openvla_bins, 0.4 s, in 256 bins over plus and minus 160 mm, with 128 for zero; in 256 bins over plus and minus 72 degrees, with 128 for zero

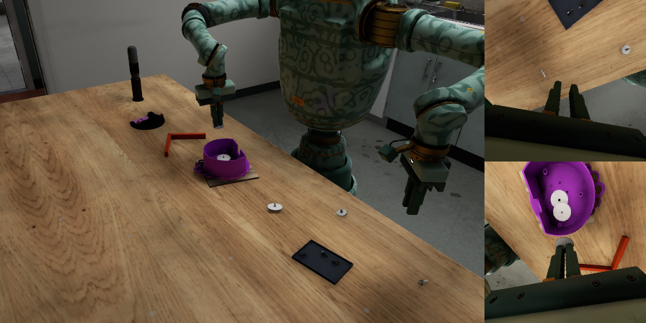R -75 -123 1205, 3 82 57, -94 22 -27, 5. L 349 90 814, -2 85 52, 3 -52 86, 16. Base. Camera 649, 2 -86 -52

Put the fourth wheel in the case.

134 140 112 127 127 129 0 137 148 126 129 117 121 37 128 128 128
